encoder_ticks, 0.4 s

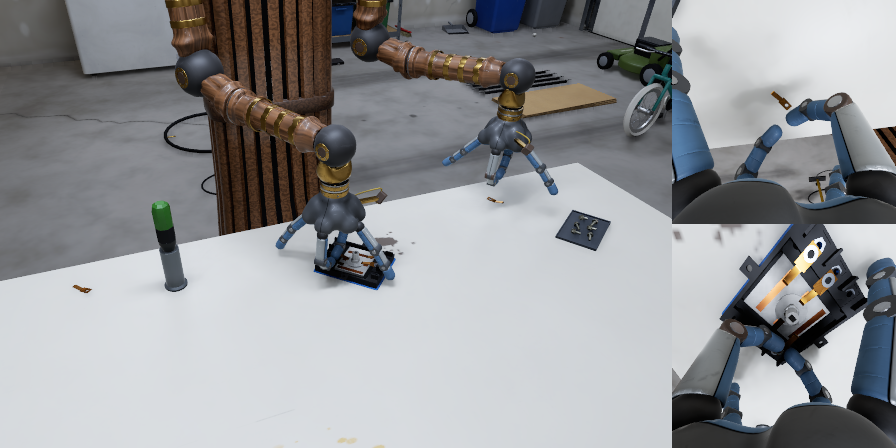R joints -13 1 -15 87 0 -89 73, 489 -26 19, -1 -1 -100, 71 -70 0, 7, tips 0 -13 162, 132 0 168, 0 14 162, -132 0 168. L joints 3 -13 30 105 6 -94 94, 364 484 60, 0 0 -100, 59 -81 0, 15, tips 0 17 163, 146 0 157, 0 -17 163, -143 0 160. Torso joints 583. Base. Camera 1364 -362 745, -77 30 -56, 36 93 1
1897,2061,1878,3043,2049,1038,2874,7,0,-13,162,132,0,168,0,14,162,-132,0,168,2087,1902,2389,3245,2120,979,3114,15,0,17,163,146,0,157,0,-17,163,-143,0,160,583,0,0,2048

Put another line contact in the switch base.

1897,2061,1878,3036,2049,1045,2874,4,0,-12,161,132,0,168,0,12,161,-131,0,169,2087,1903,2389,3245,2120,979,3114,15,0,17,163,146,0,157,0,-17,163,-147,0,156,583,0,0,2048
